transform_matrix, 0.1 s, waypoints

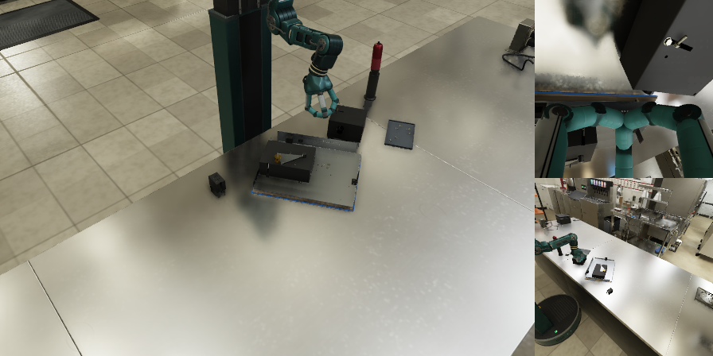R 420 -83 94, 45 -5 -89, 85 34 41, 1, tips 0 -9 135, 8 4 134, -7 4 134. Base. Camera 1154 -1002 932, -54 48 -69, 67 74 0
matrix: -0.280 0.849 0.449 0.420 0.940 0.338 -0.051 -0.083 -0.195 0.407 -0.892 0.094; gripper: 0.001; thumb: 0.000 -0.009 0.135; index: 0.008 0.004 0.134; middle: -0.007 0.004 0.134
base: 0.000 0.000 0.000

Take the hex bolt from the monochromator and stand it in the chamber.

matrix: -0.631 0.670 0.392 0.419 0.737 0.676 0.031 -0.050 -0.244 0.308 -0.919 0.097; gripper: 0.000; thumb: 0.000 -0.003 0.131; index: -0.003 -0.002 0.124; middle: 0.002 -0.001 0.126
base: 0.000 0.000 0.001
